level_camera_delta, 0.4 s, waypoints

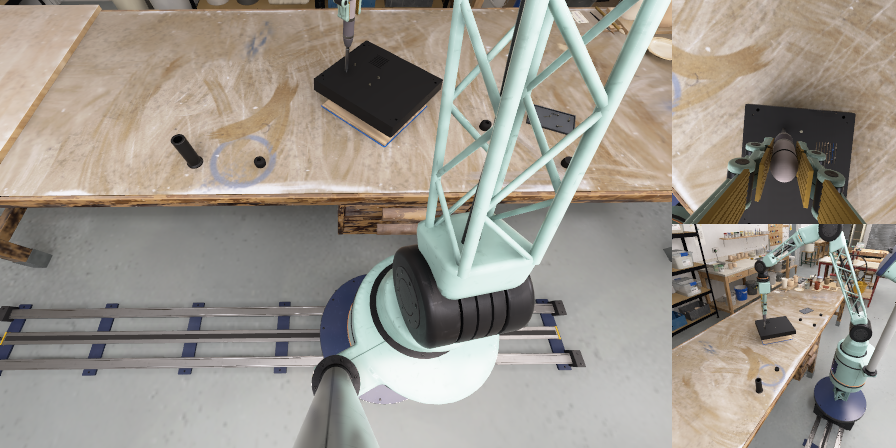R 35 370 790, 0 100 2, 70 -1 71, 31. Base. Head -26 65. Camera 653, 0 91 42, 100 0 0

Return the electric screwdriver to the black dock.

R474477484500500500469
